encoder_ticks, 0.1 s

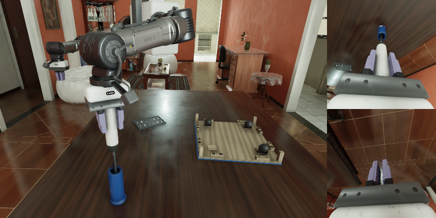R joints 65 35 -74 95 -110 92 -3, 540 -171 169, 0 0 -100, 87 -50 0, 9. L joints 91 67 -104 47 99 -81 -112, 504 710 243, 0 0 -100, 100 -3 0, 30. Torso joints 367. Base. Camera 618 1147 466, -48 -79 -39, -86 52 1
2791,2451,1201,3134,799,3099,2011,9,3088,2813,865,2587,3174,1125,769,30,367,0,0,2048

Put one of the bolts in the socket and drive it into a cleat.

2791,2451,1201,3134,799,3099,2011,10,3134,2827,880,2619,3147,1073,779,1,367,0,0,2048
